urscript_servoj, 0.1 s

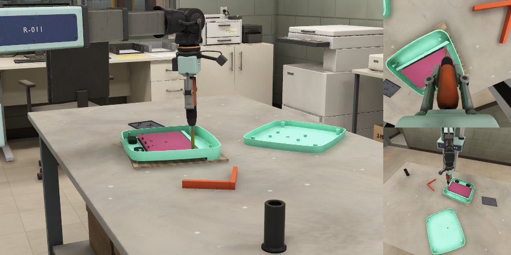R joints -16 90 99 99 -1 -89 -128, 686 179 175, 2 0 -100, -58 -81 -1, 29. Torso joints 675. Base. Camera 56 -1239 473, 40 89 -23, 91 -41 -1
servoj([-0.2826, 1.5670, 0.099, 0.099, -0.0203, -1.5455, -2.2353])
rq_move(177)
set_torso([0.675])
set_base([0.000, 0.000, 0.0000])

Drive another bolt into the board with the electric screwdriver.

servoj([-0.2823, 1.5708, 0.101, 0.101, -0.0183, -1.5626, -2.2352])
rq_move(204)
set_base([0.000, 0.000, 0.0003])
